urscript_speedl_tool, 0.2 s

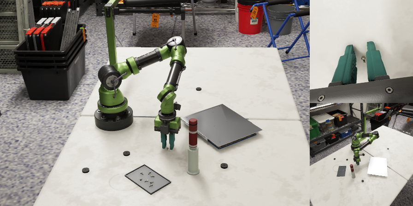R 11 1007 1531, 0 100 0, 96 0 -29, 20. Camera 1019, -2 47 88, 100 4 0

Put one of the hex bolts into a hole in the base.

speedl(in_tool([0.000, 0.001, -0.003, 0.00, 0.00, 0.00]), a=5)
rq_move(208)
